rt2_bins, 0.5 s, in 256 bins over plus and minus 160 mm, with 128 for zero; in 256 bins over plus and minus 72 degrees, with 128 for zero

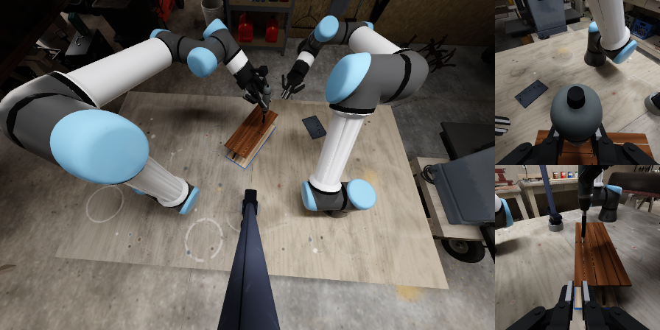R 543 -144 210, -75 43 -50, 50 86 -1, 10. L 396 -30 313, -33 -66 -68, -88 47 -2, 31. Camera -103 4 839, 37 3 -93, 7 -100 0

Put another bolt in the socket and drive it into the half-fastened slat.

0 124 131 125 128 128 128 225 118 151 110 128 128 126 224
